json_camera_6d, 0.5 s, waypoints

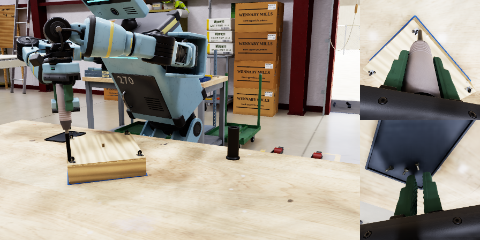R -488 27 1564, -5 92 38, -94 8 -33, 10. L -326 -39 1023, 4 98 18, -78 -8 62, 33. Base. Camera 1168, -1 -97 -22
{"right": {"position": [-0.488, 0.027, 1.564], "rotation": [0.330, 0.374, -0.867, -0.942, 0.078, -0.326], "gripper": 0.010}, "left": {"position": [-0.326, -0.039, 1.023], "rotation": [-0.623, 0.167, -0.764, -0.781, -0.085, 0.619], "gripper": 0.033}, "base": [0.000, 0.000, 0.000]}

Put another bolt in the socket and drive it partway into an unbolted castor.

{"right": {"position": [-0.488, 0.028, 1.564], "rotation": [0.330, 0.373, -0.867, -0.942, 0.078, -0.326], "gripper": 0.010}, "left": {"position": [-0.326, -0.037, 1.023], "rotation": [-0.624, 0.169, -0.763, -0.781, -0.086, 0.619], "gripper": 0.001}, "base": [0.000, 0.000, 0.000]}
